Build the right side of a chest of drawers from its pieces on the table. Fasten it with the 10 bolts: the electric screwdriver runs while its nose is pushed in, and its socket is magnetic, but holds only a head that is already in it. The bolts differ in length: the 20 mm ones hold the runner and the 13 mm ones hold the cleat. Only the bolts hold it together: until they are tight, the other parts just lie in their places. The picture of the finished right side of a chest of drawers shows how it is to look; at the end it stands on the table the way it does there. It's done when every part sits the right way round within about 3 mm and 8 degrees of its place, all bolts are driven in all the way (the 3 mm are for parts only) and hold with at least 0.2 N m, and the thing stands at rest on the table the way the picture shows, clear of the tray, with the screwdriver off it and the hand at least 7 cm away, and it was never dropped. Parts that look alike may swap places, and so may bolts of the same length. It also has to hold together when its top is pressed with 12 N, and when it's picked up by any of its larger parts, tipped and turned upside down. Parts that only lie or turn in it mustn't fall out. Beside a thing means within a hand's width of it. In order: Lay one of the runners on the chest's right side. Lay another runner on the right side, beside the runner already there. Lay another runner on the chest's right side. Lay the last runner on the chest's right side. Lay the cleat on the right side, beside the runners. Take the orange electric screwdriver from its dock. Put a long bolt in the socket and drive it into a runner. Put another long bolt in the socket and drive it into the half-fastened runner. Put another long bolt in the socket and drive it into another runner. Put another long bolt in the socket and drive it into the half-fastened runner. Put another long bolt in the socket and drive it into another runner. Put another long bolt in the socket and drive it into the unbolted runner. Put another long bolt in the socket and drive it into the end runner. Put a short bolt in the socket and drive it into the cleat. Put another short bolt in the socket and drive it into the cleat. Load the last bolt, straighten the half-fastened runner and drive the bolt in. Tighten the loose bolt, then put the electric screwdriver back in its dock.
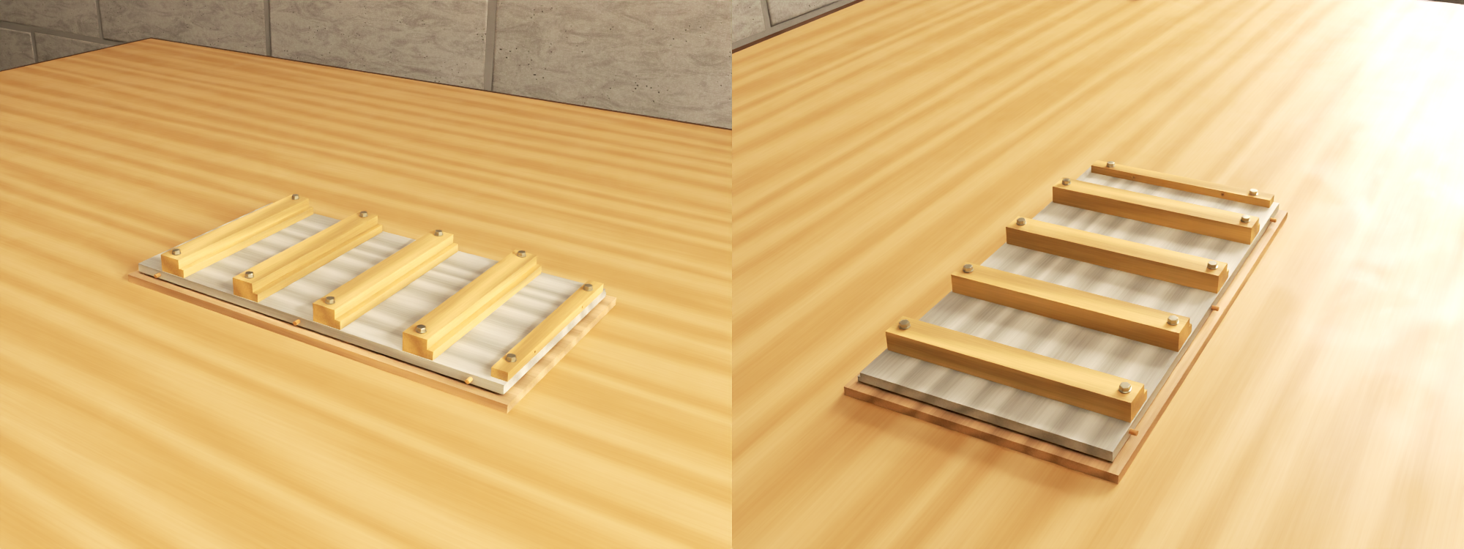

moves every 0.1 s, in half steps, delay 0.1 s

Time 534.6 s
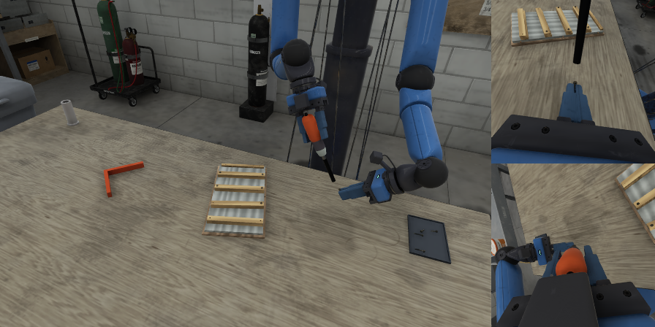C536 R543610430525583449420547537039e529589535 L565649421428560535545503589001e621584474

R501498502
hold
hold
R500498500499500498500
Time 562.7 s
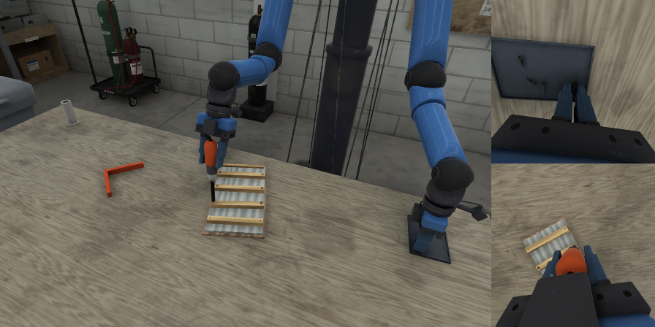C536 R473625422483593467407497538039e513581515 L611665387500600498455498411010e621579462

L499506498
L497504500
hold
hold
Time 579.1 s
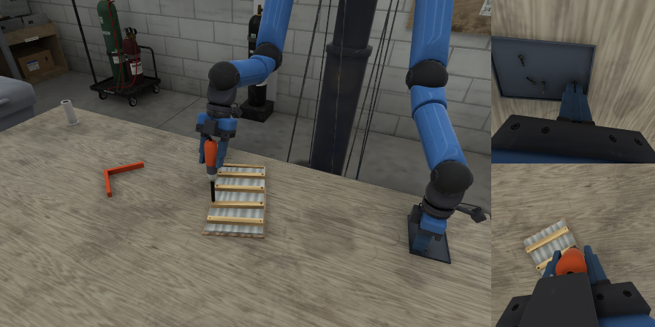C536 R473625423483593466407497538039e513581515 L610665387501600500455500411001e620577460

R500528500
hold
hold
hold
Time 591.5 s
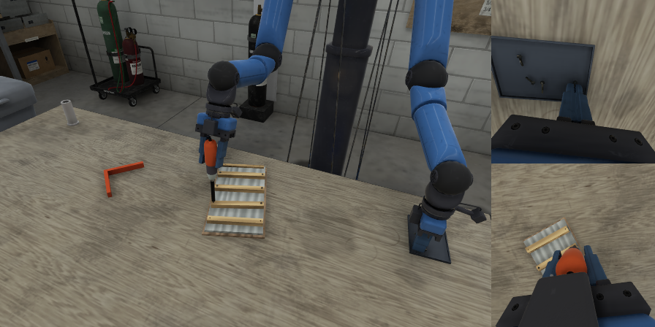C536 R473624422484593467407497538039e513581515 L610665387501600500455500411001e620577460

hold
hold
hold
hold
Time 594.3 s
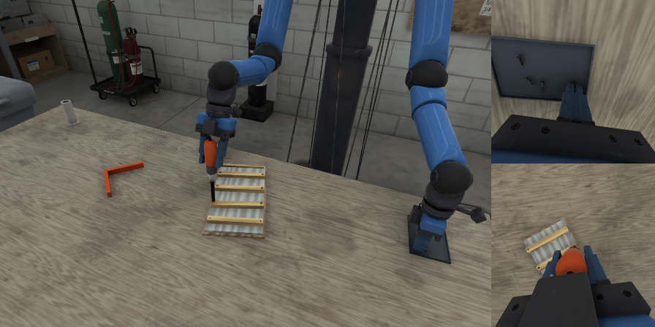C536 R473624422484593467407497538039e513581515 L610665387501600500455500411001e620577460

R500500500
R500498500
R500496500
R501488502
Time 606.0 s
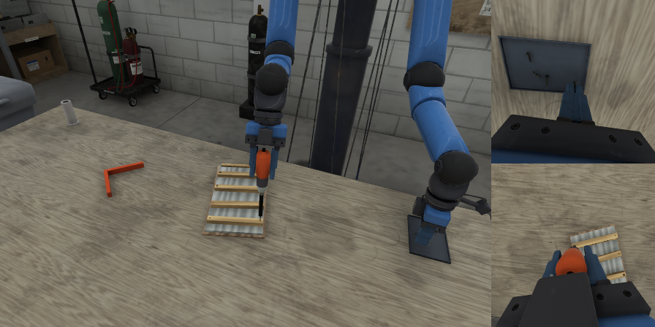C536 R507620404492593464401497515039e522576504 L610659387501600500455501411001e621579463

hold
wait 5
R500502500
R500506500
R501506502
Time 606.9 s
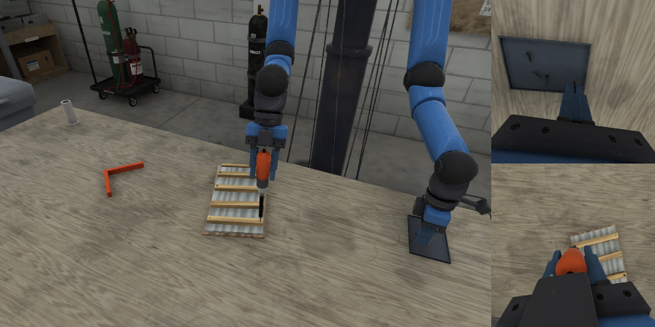C536 R507621404492593465401497515039e523576504 L610659387501600500455501411001e621579463

R500504503
R500502503
hold
R500498500
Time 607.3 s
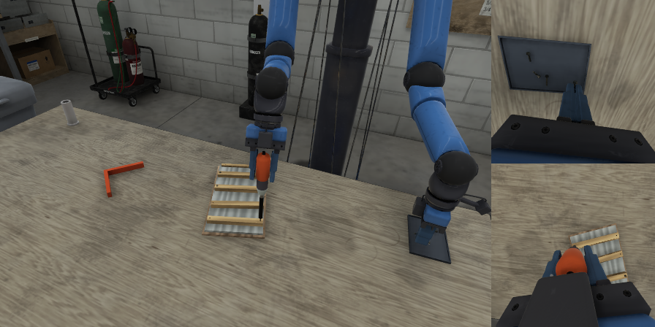C536 R507623404492593464401497515039e523576504 L610659387501600500455501411001e621579463

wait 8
R501498502
R501500502
R501504502
R501508502
R501510502
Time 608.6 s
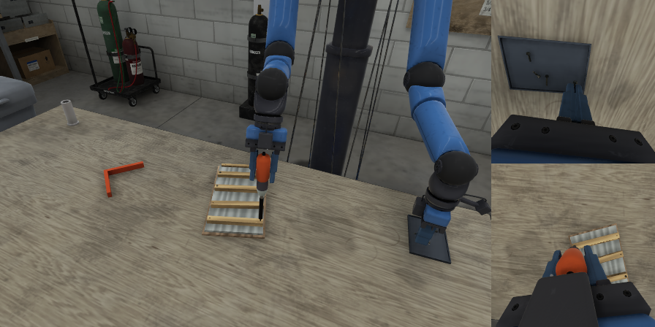C536 R507623404492593464401497515039e523576504 L610659387501600500455501411001e621579463

R501512502
R501514502
R500512500 L499500498
R500512500
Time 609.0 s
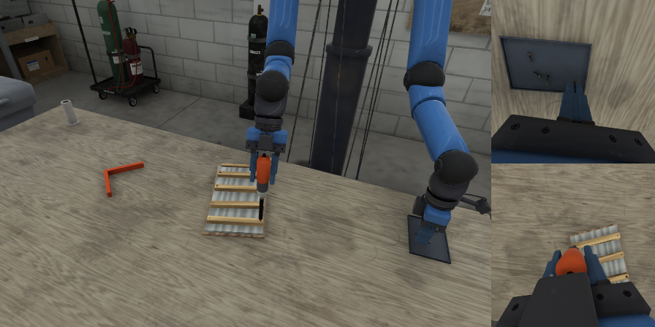C536 R507624404492593464401497515039e523576504 L610658387501600500455501411001e621579463

hold
hold
hold
R500512500
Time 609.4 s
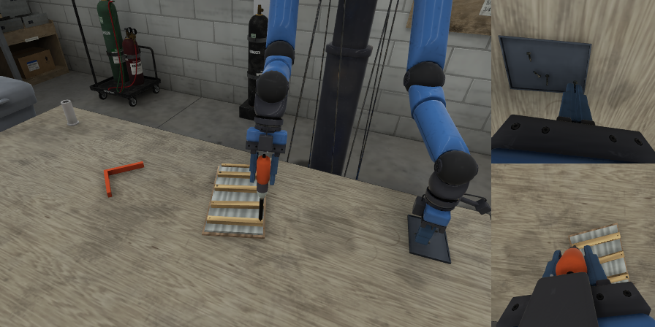C536 R507625404492593464401497515039e523576504 L610658387501600500455501411001e621579463

hold
hold
hold
R500512500
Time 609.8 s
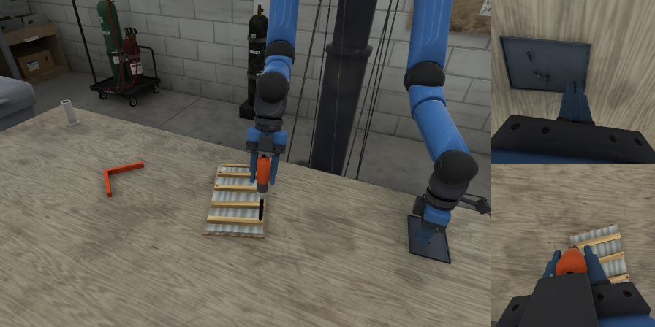C536 R507625404492593464401497515039e523576504 L610658387501600500455501411001e621579463

hold
hold
hold
hold
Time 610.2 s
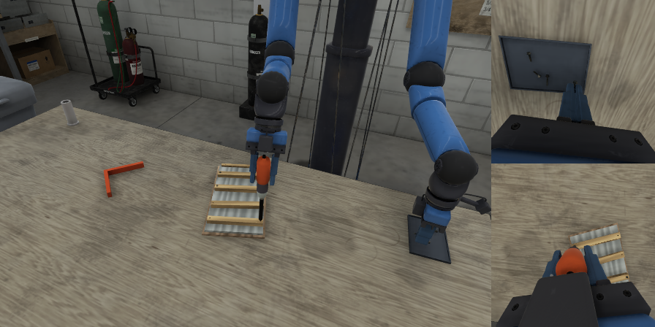C536 R507625404492593465401497515039e523576504 L610658387501600500455501411001e621579463

hold
hold
hold
R500512500
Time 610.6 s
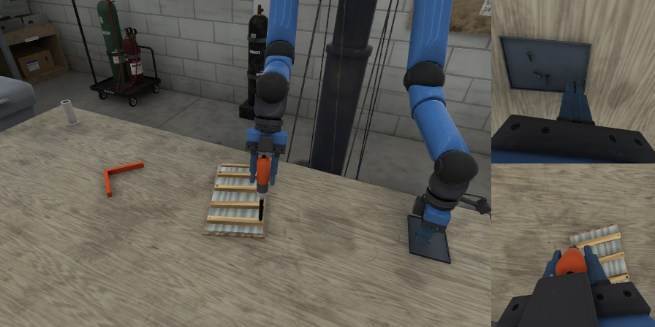C536 R507625404492593465401497515039e523576504 L610658387501600500455501411001e621579463

hold
R500512500
hold
hold
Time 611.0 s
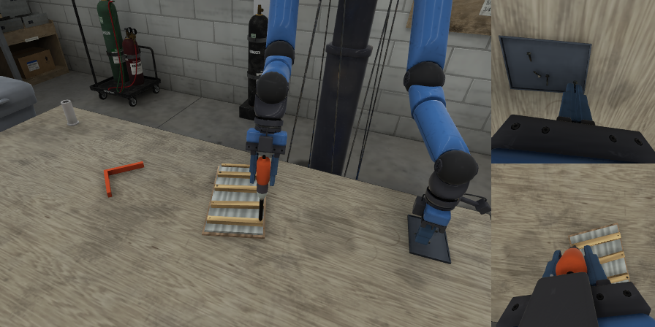C536 R507625404492593465401497515039e523576504 L610658387501600500455501411001e621579463

hold
hold
hold
hold
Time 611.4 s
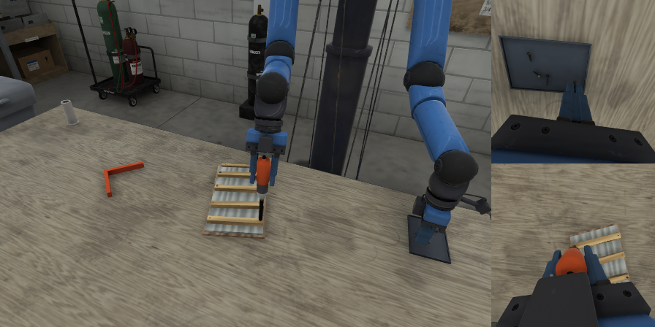C536 R507625404492593465401497515039e523576504 L610658387501600500455501411001e621579463

R501512502
hold
hold
hold
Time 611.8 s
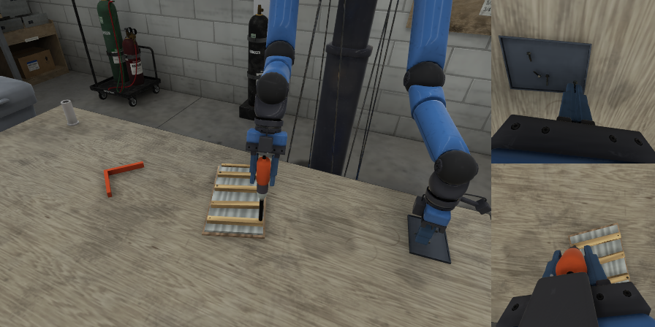C536 R507625404492593464401497515039e523576504 L610658387501600500455501411001e621579463

R500512500
hold
hold
hold
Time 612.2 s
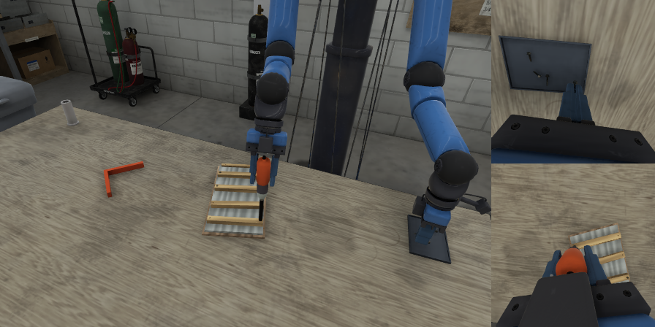C536 R507626404492593464401497515039e523576504 L610658387501600500455501411001e621579463

hold
hold
R500512500
hold
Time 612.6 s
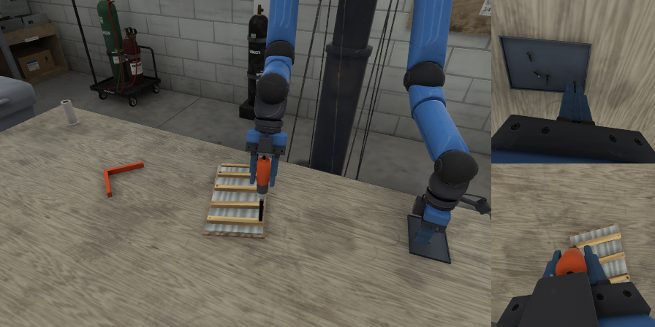C536 R507626404492593464401497515039e523576504 L610658387501600500455501411001e621579463

hold
hold
hold
R498512501
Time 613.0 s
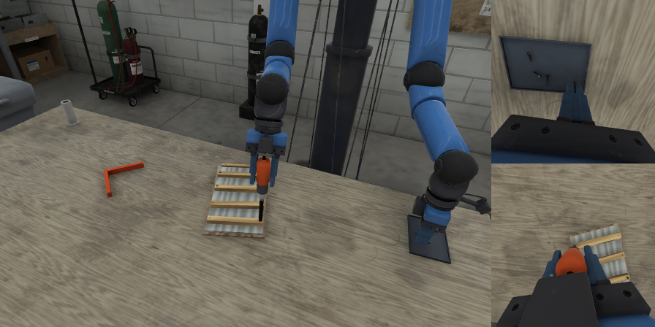C536 R507626404492593465401497515039e523576504 L610658387501600500455501411001e621579463

hold
hold
R501512502
hold
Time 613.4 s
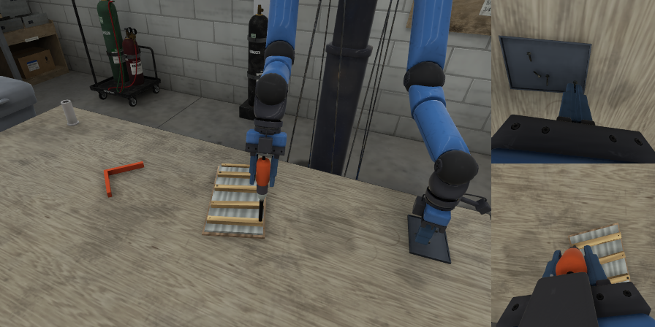C536 R507626404492593464401497515039e523576504 L610658387501600500455501411001e621579463

R500512500
hold
hold
hold
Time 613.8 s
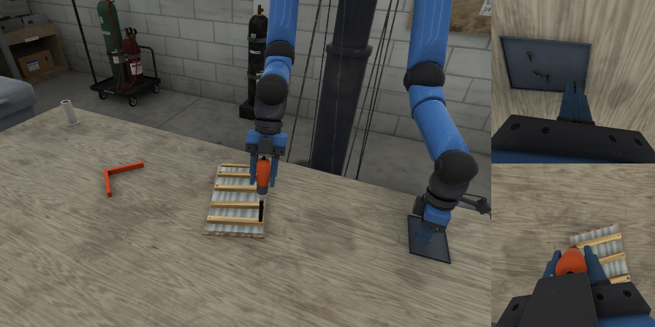C536 R507626404492593464401497515039e523576504 L610658387501600500455501411001e621579463

hold
R500508500
R500506500
R500504500
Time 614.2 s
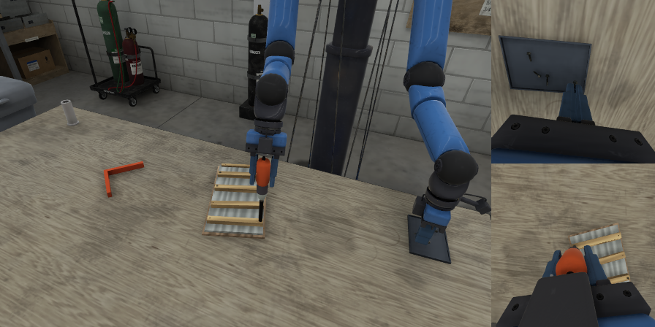C536 R507626404492593464401497515039e523576504 L610658387501600500455501411001e621579463

R500502500
R501502502
hold
hold
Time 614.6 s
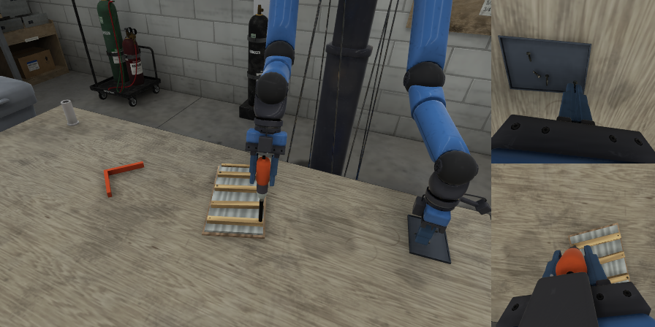C536 R507625404492593465401497515039e523576504 L610658387501600500455501411001e621579463

hold
hold
hold
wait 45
R500504500 L498500501501498502500
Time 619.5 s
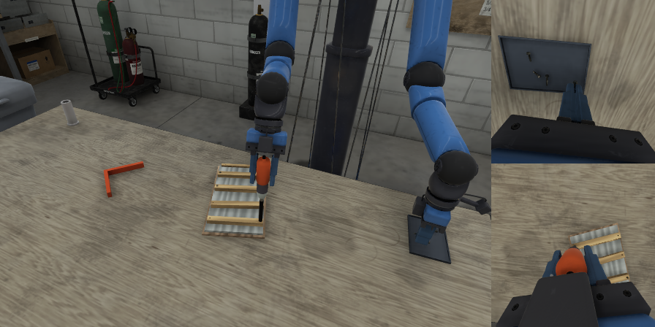C536 R507625404492593464401497515039e523576504 L610658387501600500455501411001e621579463

R498502501499500498500 L495500504502490503500
R496502501499500496500 L491498507504478505500
R491502505497500492500 L480496513506464508500
R485502510493500488500 L472494519510450513500
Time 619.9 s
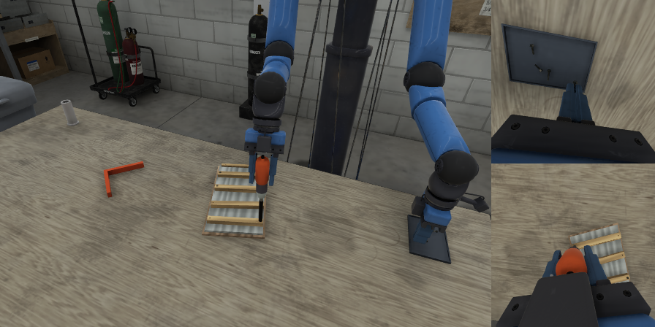C536 R506625404494593464401499515039e522576504 L608658388498600502467501406001e621579463

R477502513490500480500 L467492526514436515500
R471504515489500476500 L464492528520428515500
R470508516487500474500 L461492528522428516500
R468510515489502473500 L461492528523428513500
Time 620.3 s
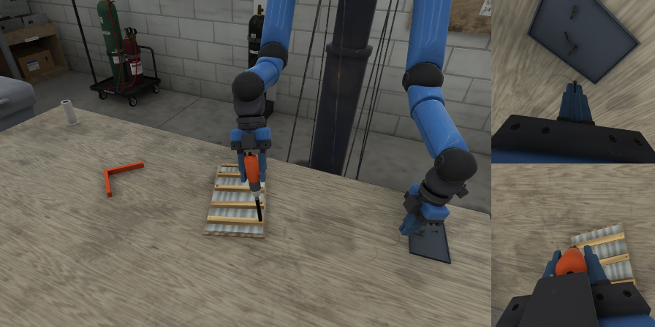C536 R501626407509589456402517513039e518579509 L601657393484598510516512402001e621580465

R471512515490502475500 L464494528527428512500
R473510514490500477500 L464494528529430511500
R477508513492500481500 L464494528532430508500
R482502509495500487500 L461492528535432508500
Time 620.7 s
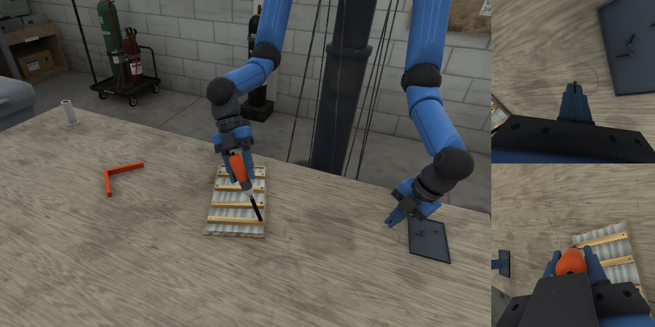C536 R494628410526581448408537512039e512580513 L592655400469594516562533429001e622581467

R488492507497500492500 L459490529537432509500
R498478507499500496500 L461490531541434506500
R513468510500502497500 L462490530542436505500
R530464515503504498500 L462490530545438503500
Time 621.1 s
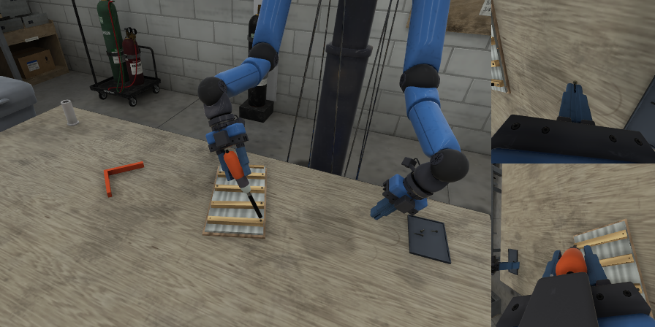C536 R493626411531579446410543511039e510580515 L583653406455586523585550481001e622583469

R550464522503508498500 L462490530547440501500
R566466529503510495500 L461490528548440500500
R580466537505510493500 L462492530551442501500
R585464537506510495500 L464490528553444499500
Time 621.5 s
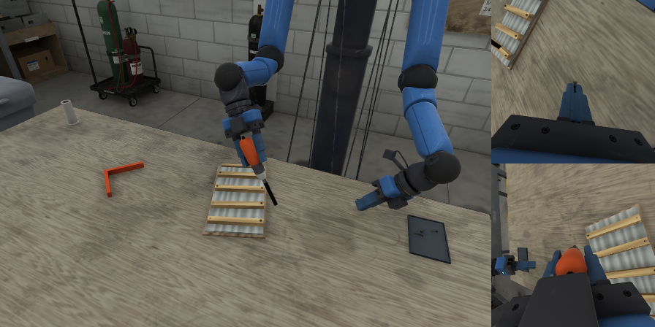C536 R505618417529579447412545519039e516584521 L574651412442576529580546539001e621583471

R588464535506512495500 L465488527556446497500
R588464535506512495500 L464488526556450497500
R587466533505512496500 L469492525552458498500
R583470531503510495500 L476494521543466500500
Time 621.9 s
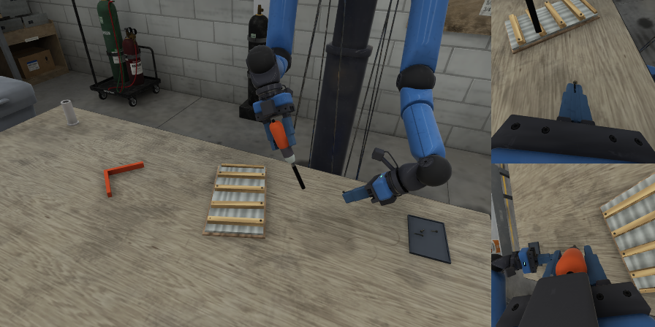C536 R524610425526581448416546529039e524588529 L567649418432565533556518581001e621584473

R576478529503508495500 L485494514530476499500
R566488522503508495500 L492496509519486498500
R550500512503506498500
R531508504502502499500 L498500501
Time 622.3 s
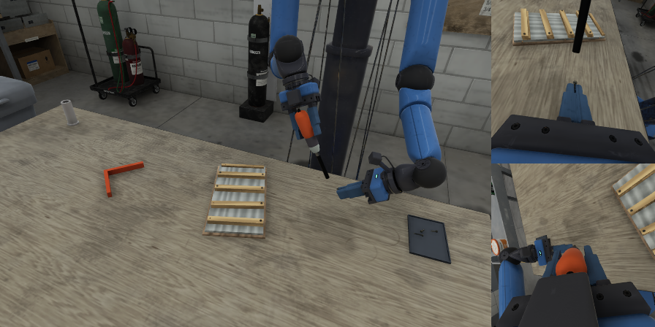C536 R540607430525582449420547536039e528589535 L564648421427559535543500590001e621584474

R516510500
R507508499
R503504500
hold
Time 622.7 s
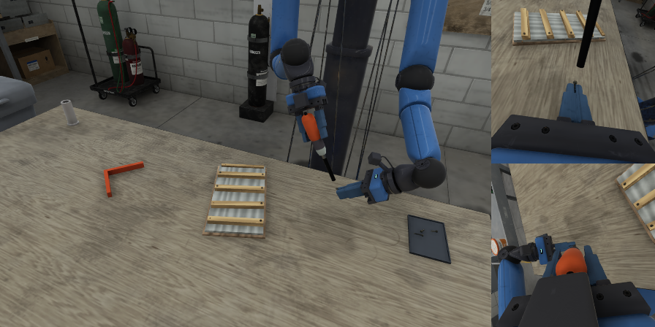C536 R543609430525582449420547537039e529589535 L563649421427559535543500590001e621584474

hold
hold
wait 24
R502500499
R504504499
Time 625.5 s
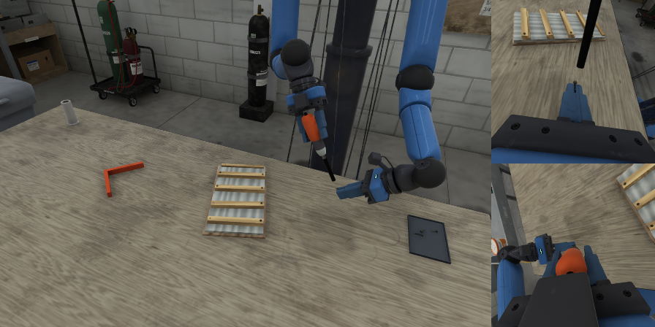C536 R543609430525582449420547537039e529589535 L563649421427559535543500590001e621584474

R506508498
R508514497
R508516497
R508514497
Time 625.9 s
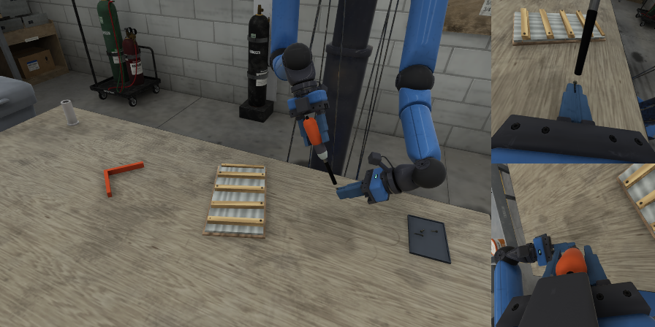C536 R545612429525582449420547537039e530589535 L563649421427559535543500590001e621584474

R506508498
R504506499
R504506499
R506506501
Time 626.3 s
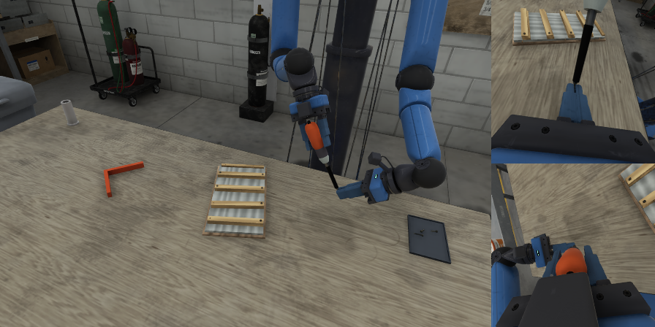C536 R546615428525582449420547537039e530589536 L563649421427559535543500590001e621584474

R506506501
R506508501 L498496501
R507510499
R507510499
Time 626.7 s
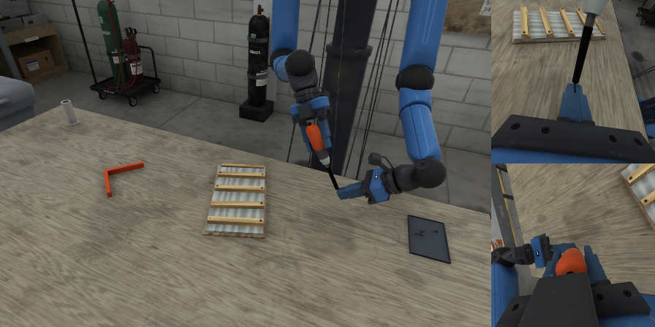C536 R546616428525582449420547537039e530589536 L564649421427559534543500590001e621584474

R504508499
hold
hold
hold
